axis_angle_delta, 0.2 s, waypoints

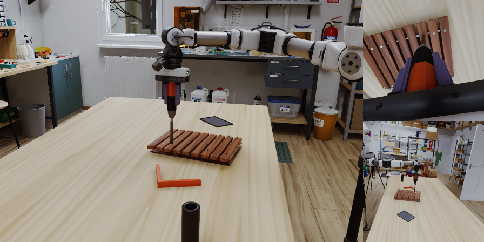R 814 -122 206, 0 1 -100, 97 -24 0, 31. Base. Camera 604 1042 494, 14 -95 -29, -99 -15 1

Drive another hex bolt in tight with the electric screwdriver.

position: 0.0 0.3 0.1; rotation: -0.61 0.78 -0.11 0.4; gripper: 0.0
